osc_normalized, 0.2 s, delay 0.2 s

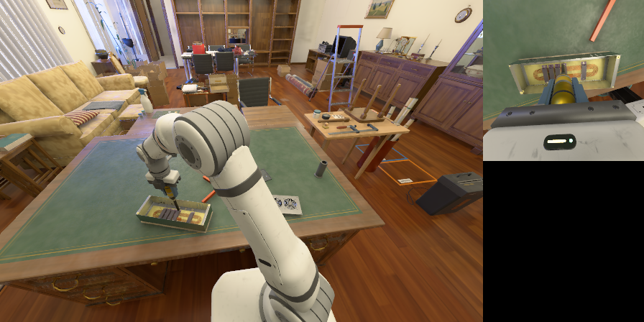R 460 385 157, 0 1 -100, -28 -96 -1, 33. Base. Camera 7 140 709, 74 -9 -66, -12 -99 0

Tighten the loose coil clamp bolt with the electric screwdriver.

[0.004, 0.000, 0.003, 0.000, 0.000, 0.000, 1.00, 0.000, 0.000, 0.000]
